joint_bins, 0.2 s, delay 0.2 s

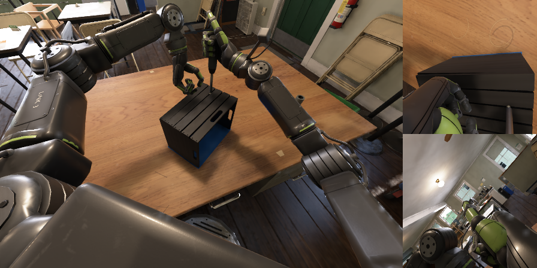R joints 64 0 -54 67 122 -20 19, 557 222 402, -31 94 11, 94 29 17, 0, tips 64 95 80, 22 35 64, 5 32 57, -11 29 54, -28 42 69. L joints 92 44 -83 76 111 -98 144, 525 193 250, 5 -80 -60, 39 -54 75, 2, tips 18 -35 107, 18 -60 108, 6 -44 74, -10 -40 66, -21 -39 60. Torso joints 402. Base. Camera 94 28 602, 55 20 -81, 35 -94 0

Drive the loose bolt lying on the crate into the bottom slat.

127 128 129 128 128 127 127 0 128 128 128 128 128 128 128 128 128 128 128 128 128 128 128 128 128 128 127 128 128 128 5 128 128 128 128 128 128 128 128 128 128 128 128 128 128 128 128 128 128 128
